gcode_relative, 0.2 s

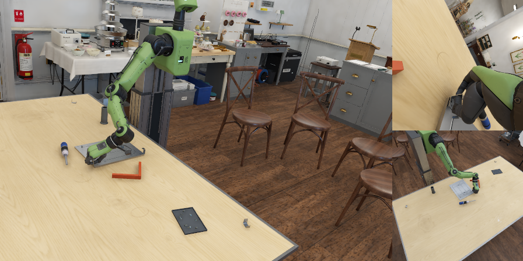R 264 -626 777, -46 -6 -89, -6 -99 10, 0, tips 18 39 106, 19 51 108, 6 45 63, -11 43 56. Base. Camera 1563 -1352 1657, -62 67 -40, 68 72 15

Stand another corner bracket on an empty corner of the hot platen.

G91 G1 X1.0 Y0.8 Z-0.7
